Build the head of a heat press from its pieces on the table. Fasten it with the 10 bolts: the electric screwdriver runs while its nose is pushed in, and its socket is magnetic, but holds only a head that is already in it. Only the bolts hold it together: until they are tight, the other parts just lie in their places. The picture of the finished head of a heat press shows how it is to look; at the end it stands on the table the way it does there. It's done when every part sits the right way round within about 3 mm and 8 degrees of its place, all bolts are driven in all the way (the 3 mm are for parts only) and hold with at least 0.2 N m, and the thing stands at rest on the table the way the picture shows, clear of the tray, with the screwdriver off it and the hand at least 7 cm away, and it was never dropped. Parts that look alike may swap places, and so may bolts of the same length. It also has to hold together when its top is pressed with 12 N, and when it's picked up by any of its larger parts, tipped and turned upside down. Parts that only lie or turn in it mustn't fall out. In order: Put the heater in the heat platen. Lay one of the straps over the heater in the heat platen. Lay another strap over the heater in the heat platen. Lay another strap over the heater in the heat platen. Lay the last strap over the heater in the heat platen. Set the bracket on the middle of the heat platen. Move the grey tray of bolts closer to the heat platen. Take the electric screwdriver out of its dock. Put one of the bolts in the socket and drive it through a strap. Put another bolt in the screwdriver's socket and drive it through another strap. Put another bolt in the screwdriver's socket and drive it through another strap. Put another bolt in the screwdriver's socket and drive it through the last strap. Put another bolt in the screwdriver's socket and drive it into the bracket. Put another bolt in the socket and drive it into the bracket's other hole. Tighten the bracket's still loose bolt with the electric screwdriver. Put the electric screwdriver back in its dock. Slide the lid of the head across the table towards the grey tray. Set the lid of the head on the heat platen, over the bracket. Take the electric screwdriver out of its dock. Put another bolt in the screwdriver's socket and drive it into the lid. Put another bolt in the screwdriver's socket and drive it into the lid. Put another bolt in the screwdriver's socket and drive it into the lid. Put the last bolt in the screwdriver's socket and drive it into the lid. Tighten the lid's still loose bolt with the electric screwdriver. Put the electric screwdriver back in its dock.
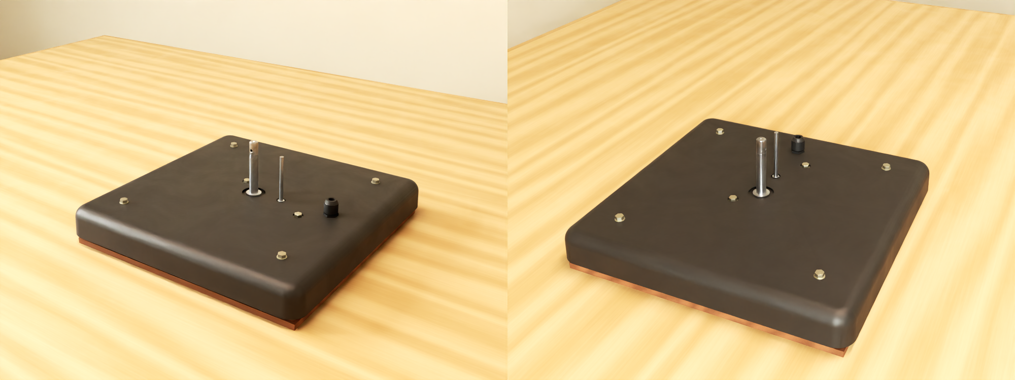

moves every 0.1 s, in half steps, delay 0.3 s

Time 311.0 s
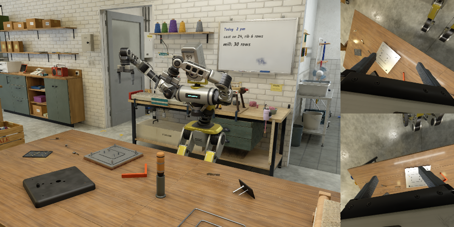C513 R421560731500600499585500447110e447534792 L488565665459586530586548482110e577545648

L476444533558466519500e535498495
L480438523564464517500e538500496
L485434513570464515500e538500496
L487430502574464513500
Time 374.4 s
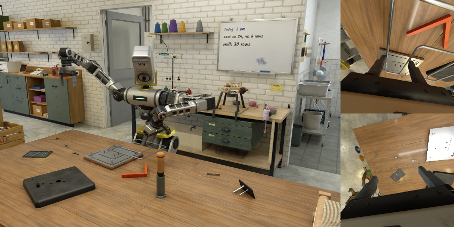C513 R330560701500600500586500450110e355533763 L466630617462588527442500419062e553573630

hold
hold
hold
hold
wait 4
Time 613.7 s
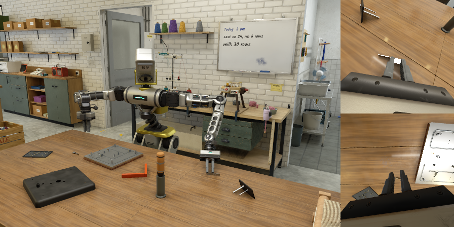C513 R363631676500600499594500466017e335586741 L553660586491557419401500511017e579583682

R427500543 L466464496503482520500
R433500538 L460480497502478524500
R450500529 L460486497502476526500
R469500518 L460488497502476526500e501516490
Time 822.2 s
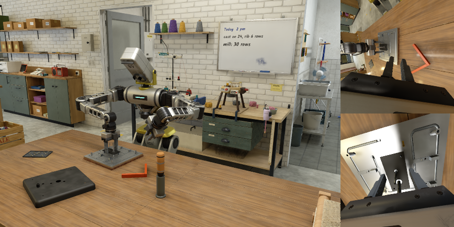C513 R409655647500600499561501579063e354588693 L469613594460571558540571442020e536583619

hold
hold
hold
hold
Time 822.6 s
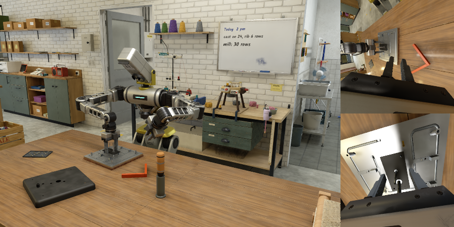C513 R409655647500600499561501579063e354588693 L469613594460571558540571442020e536583619

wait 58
R500498500
R500486500
R499468498500500500504
R497448500
R497432500
R500418500
R500408500500502500500
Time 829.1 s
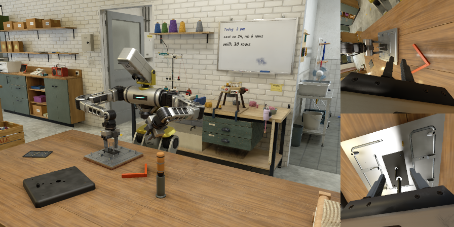C513 R408650647500600499561501579067e353587693 L469613594460571558540571442020e536583619

R484424500500510500500
R466452500498522501505e484468521
R452480501496532501500 L500500500
R443502504496534501504
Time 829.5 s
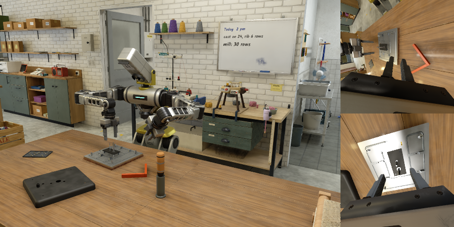C513 R408631647500600498562501578067e353578694 L469613594460570558540571442020e536583619

R440512503496534501500
R443514504497534503503
R446514504497536503500
R447514503494536502503
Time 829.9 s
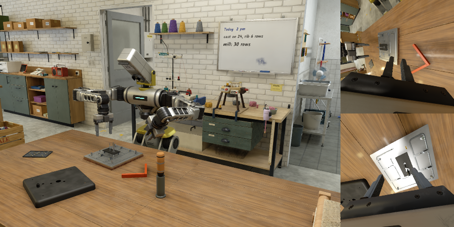C513 R398628647499600496577503564076e348575700 L470613594460570558540571442020e536584619

R444512502494534502500
R442510502497534503503
R443512504496536501500
R446514504496536501503
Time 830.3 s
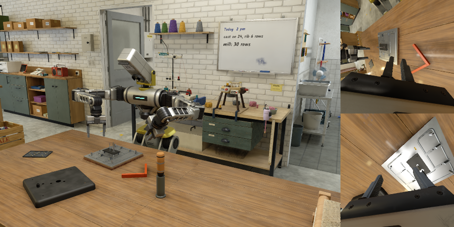C513 R384631648496600493592507538082e343576708 L469613594460571558540571442020e536584619

R446514504496534501500
R443514504495534504503e489500527
R441512505495534504500
R443510504496534501504
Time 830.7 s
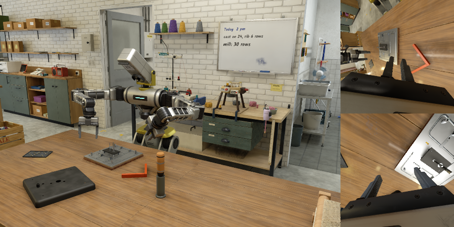C513 R372634649493599492599508511088e340578715 L469613594460571558540571442020e536584619

R443512504496536501500
R443510504494536502503
R443510504494534502500
R440512503496534501503
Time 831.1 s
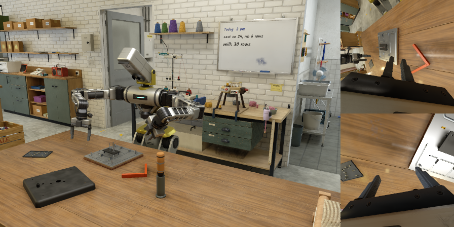C513 R359636650489599491598509484095e338579721 L470613594460571558540571442020e536583619

R441514505496534501500
R443512504495534504503
R444510502495536504500
R444512505496536501503e498498507
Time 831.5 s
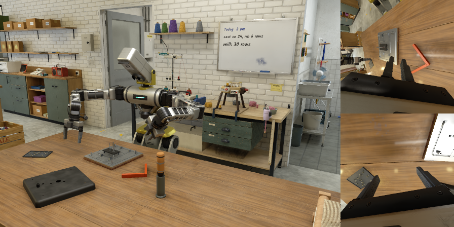C513 R346639651486599490590509458101e336580725 L470613594460571558540571442020e536583619

R443512506496534501500
R441510505494534502503
R441512505494534502500
R441512505496534501500
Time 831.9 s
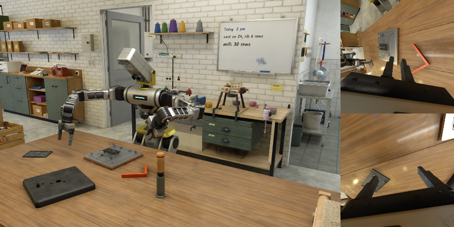C513 R333642652482598492575508435107e336581727 L470613594460571558540571442020e536583619

R443512504496536501500
R443514504495536504500
R443514504495534504500
R444514505496534501500
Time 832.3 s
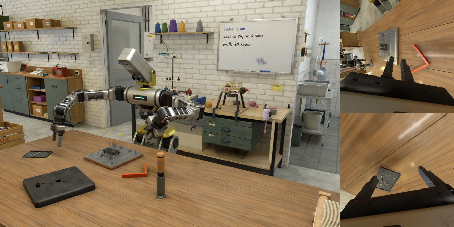C513 R320644653479598493555506417110e336583728 L469613594460571558540571442020e536584619

R444514505496534501500
R444512505494534502500
R444510505495536504500
R447512505497534503500
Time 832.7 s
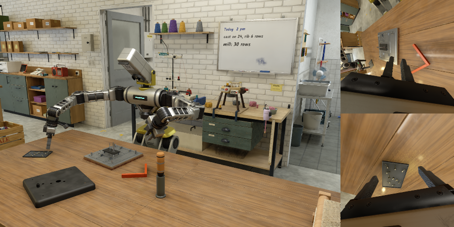C513 R307648654476597496530504405110e336585726 L469613594460571558540571442020e536584619

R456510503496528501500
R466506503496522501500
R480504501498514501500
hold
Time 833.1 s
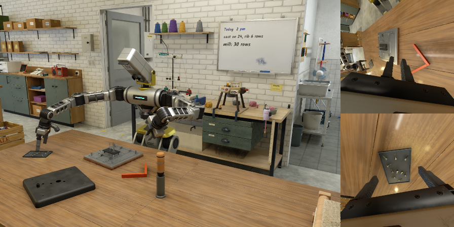C513 R295650655475597500505501400110e338587721 L469613594460571558540571442020e536584619

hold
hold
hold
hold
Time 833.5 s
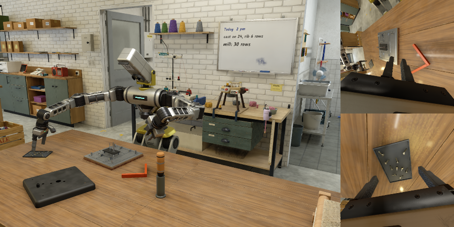C513 R291651655475597501496500400110e339588718 L470613594460571558540571442020e536584619

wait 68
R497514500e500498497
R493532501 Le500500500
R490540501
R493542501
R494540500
